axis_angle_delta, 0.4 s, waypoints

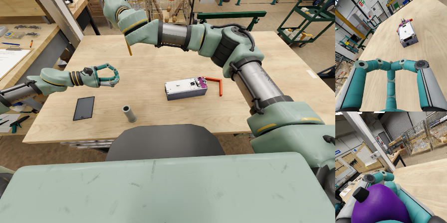R 656 189 394, 86 51 -1, 22 -40 -89, 10, tips 0 -1 137, -14 -8 56, 18 -12 84. L 524 216 165, 37 -88 -29, -93 -36 -9, 0, tips 0 8 131, 7 -4 131, -7 -4 131. Base. Camera 92 0 558, 49 -3 -87, -5 -100 0

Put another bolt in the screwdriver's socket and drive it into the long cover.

right position: 0.0 0.1 0.0; rotation: -0.65 0.76 0.01 0.4; gripper: 0.0; thumb: 0.0 0.3 -0.1; index: 2.5 2.0 -3.7; middle: -4.0 1.5 -6.3
left position: 0.7 -6.0 3.0; rotation: -0.78 0.60 0.16 33.6; thumb: 0.0 -0.2 -0.1; index: -0.3 0.2 -0.2; middle: 0.3 0.1 -0.2
base: 0.0 -0.1 0.0
